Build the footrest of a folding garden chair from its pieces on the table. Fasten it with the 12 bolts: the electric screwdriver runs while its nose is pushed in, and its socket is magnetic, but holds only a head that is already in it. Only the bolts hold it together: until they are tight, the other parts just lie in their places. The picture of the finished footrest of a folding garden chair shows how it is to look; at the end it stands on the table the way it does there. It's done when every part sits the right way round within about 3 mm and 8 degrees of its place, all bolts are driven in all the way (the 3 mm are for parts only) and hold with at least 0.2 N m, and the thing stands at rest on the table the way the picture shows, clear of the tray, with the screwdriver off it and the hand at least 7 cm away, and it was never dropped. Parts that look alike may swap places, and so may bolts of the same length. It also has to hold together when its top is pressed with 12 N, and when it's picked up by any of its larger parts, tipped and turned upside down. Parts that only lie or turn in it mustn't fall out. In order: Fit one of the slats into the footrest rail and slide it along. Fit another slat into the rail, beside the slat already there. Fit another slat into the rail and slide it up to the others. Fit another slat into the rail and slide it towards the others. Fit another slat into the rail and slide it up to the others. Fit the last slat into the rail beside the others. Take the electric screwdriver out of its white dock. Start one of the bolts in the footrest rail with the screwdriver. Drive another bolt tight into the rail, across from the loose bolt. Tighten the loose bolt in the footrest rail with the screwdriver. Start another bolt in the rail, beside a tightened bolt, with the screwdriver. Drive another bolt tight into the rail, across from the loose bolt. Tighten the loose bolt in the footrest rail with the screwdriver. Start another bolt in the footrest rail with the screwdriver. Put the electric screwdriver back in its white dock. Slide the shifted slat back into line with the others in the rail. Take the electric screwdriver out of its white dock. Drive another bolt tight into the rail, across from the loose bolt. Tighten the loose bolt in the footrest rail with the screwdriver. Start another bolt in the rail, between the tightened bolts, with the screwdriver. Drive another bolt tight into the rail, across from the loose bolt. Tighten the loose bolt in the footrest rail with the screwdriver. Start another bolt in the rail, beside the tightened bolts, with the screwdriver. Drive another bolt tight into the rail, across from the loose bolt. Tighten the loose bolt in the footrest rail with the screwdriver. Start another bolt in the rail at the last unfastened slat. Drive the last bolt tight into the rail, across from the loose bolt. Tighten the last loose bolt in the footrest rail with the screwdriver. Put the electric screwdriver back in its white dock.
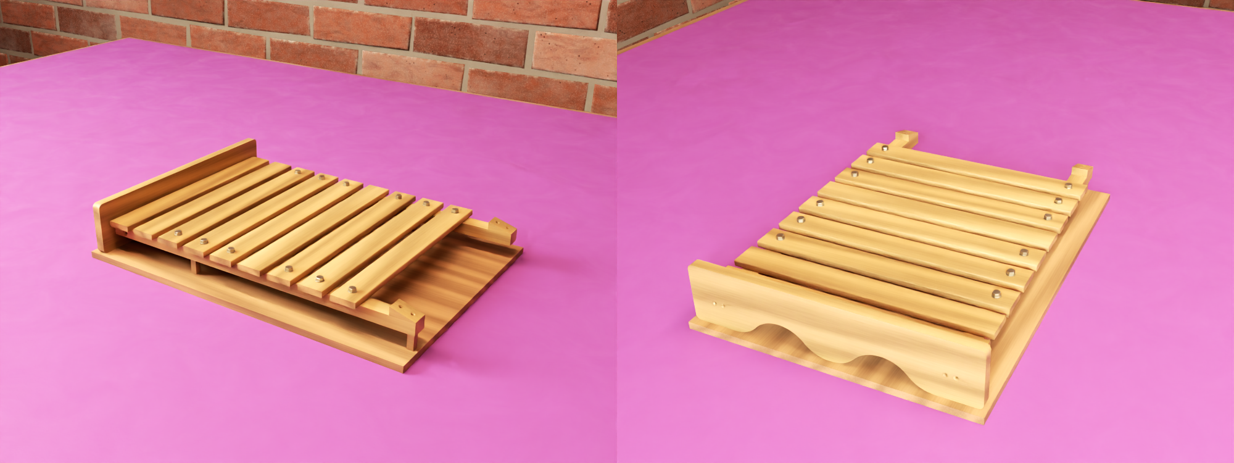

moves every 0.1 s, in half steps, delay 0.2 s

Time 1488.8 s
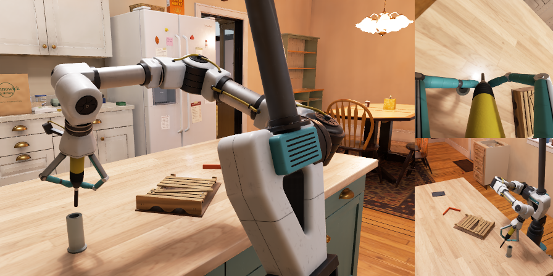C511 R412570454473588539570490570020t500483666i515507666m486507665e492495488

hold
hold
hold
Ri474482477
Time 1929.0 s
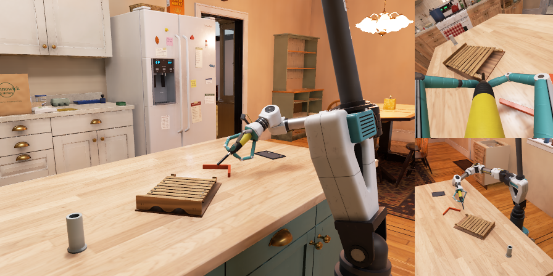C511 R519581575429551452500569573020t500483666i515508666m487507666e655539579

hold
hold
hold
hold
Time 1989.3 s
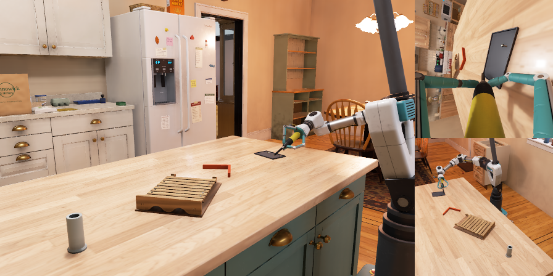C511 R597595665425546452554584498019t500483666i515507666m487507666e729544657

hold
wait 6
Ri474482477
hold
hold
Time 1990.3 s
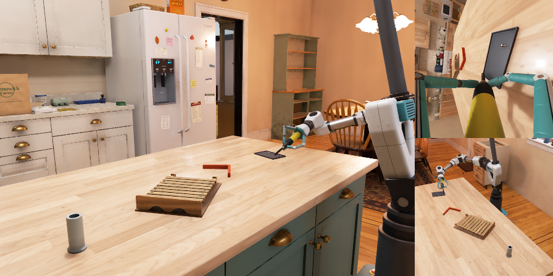C511 R597595665426546452554584498019t500483666i515507666m487507666e729544657

Ri475482478
hold
hold
Ri474482477
hold
hold
Ri475482478
hold
hold
Ri474482477
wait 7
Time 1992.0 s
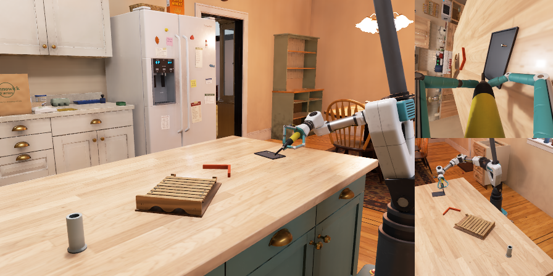C511 R597595665426546452554584498019t500483666i515507666m487507666e729544657

hold
hold
hold
hold
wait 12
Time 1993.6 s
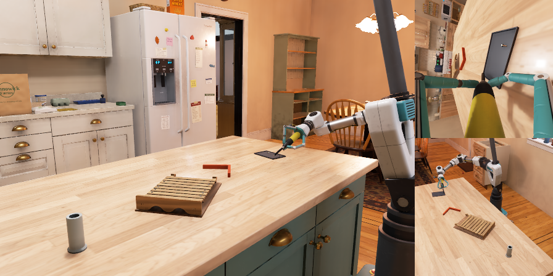C511 R597595665426546452554584498019t500483666i515507666m487507666e729544657

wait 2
R500490497
R500476497
R503458497
R503440497
R502430496
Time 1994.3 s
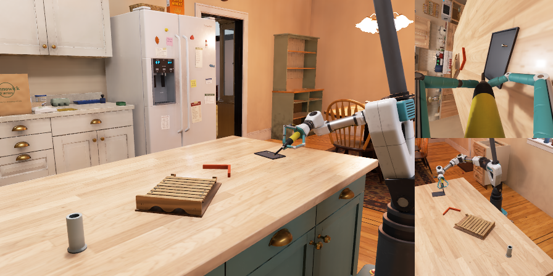C511 R597594665426546452554584498019t500483666i515507666m487507666e730543657

R499434496
R501448494
R500468497
hold
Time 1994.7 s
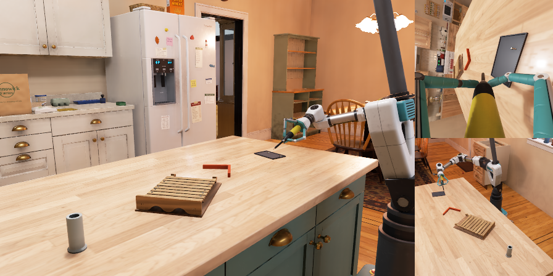C511 R597584664425546452554584498019t500483666i515507666m487507666e731541657

hold
hold
hold
hold
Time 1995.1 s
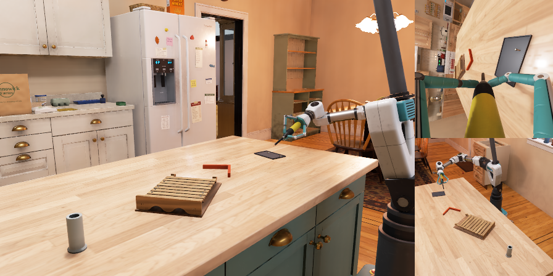C511 R597581665425546452554584498019t500483666i515507666m487507666e731540657

hold
B500504500
B500511500
R498494494 B500521500
B500531501
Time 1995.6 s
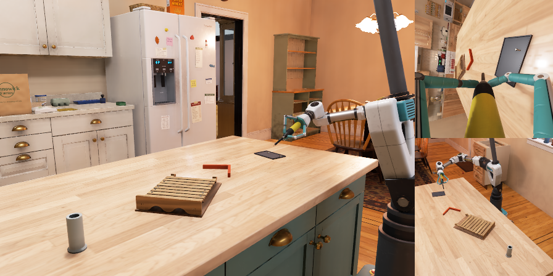C511 R597582664425546452553585498019t500483666i515507666m487507666e729540656

B501540501
B501547501
B500552501
B500557501
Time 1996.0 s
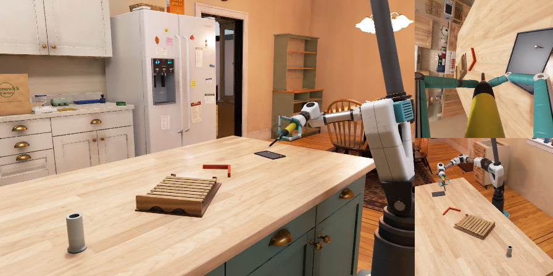C511 R583581651426546452554584498019t500483666i515507666m487507666e717540645

B501561501
B501565501
B500569501
B500571502
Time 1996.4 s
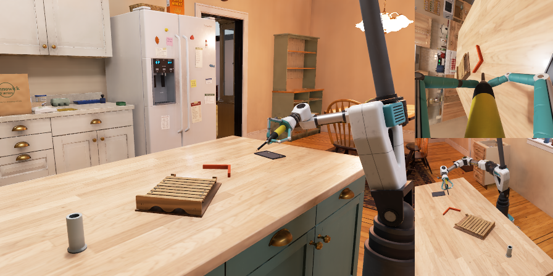C511 R568581635426546451554584498019t500483666i515507666m487507666e704540631

B500571502
B500569502
B501565501
B501560501
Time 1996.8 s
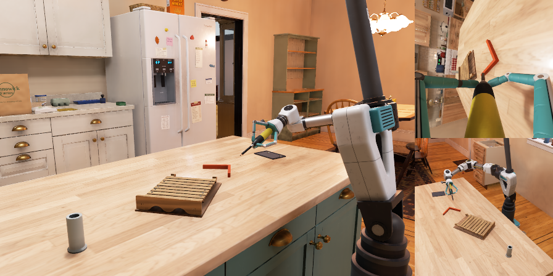C511 R542581609426547451554584499019t500483666i515507666m487507666e677540604

B500554501
B500548501
B501541501
B500534501
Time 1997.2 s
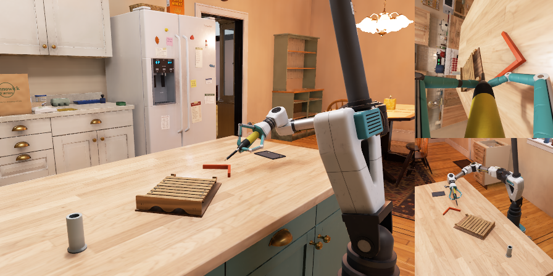C511 R528581594426546451554584499019t500483666i515507666m487507666e664540590

B500526501
B500516500
B500506500
hold
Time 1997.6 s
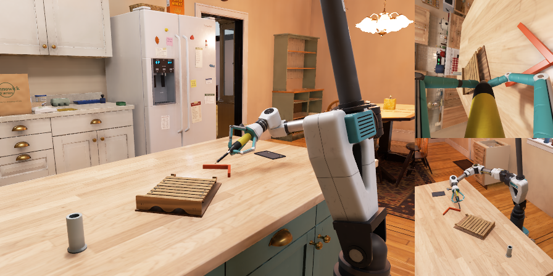C511 R517581583426547451554584499019t500483666i515507666m487507666e652540578

hold
hold
hold
hold
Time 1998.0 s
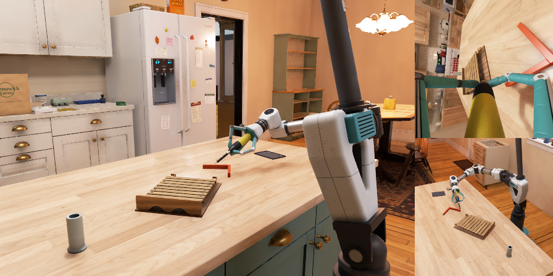C511 R520582586426546451553585498019t500483666i515507666m487507666e653540579

hold
hold
hold
hold
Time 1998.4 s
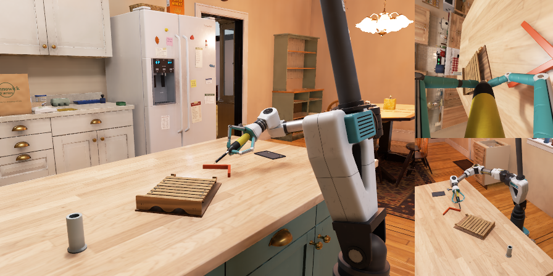C511 R517581582427547451554584499019t500483666i515507666m487507666e651540578

hold
hold
hold
R495494491 B500500500
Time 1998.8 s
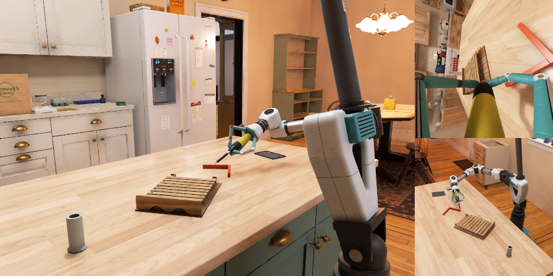C511 R519582585426546451553584498019t500483666i515507666m487507666e652540578

hold
R502496499
Ri474483477
hold
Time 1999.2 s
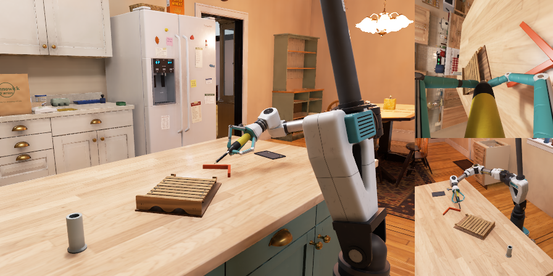C511 R518581583426546451554584499019t500483666i515507666m487507666e652540579

hold
hold
hold
hold
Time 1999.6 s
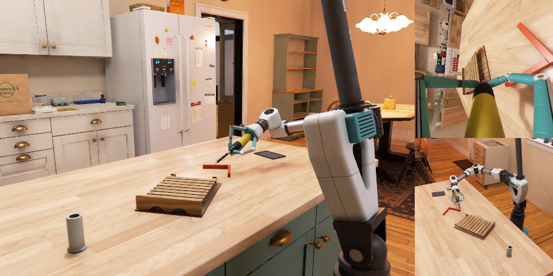C511 R519581585426546451554584499019t500483666i515507666m487507666e652540579

hold
hold
Ri474482477
hold
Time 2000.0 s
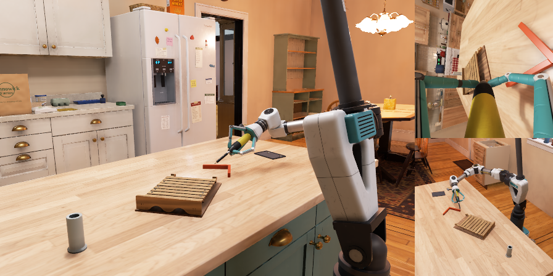C511 R518581584426546451554584499019t500483666i515507666m487507666e652540579

hold
hold
hold
hold
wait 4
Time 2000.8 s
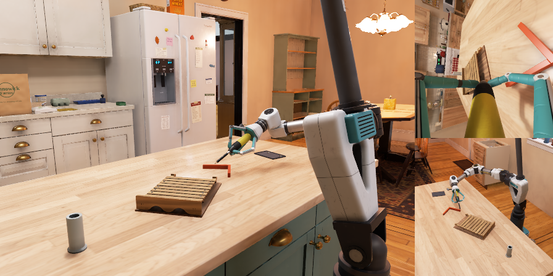C511 R519581584426546451554584499019t500483666i515507666m487507666e652540579

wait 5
R499494496502500499500
R487480490511498494500
R472464481520494486500
R442448467534490478500
R418442453546486471500
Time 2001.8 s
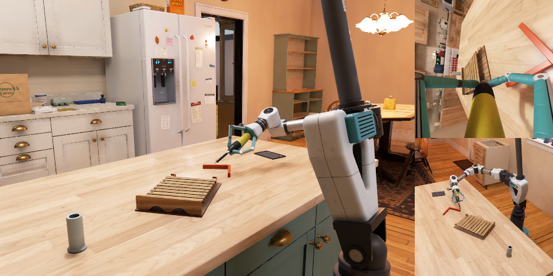C511 R517580583428550452556583503019t500483666i515507666m487507666e651539580

R397444442550482467500
R389450436552480466500e345420528
R383460432548480467500
R381468429545480466500e321412498
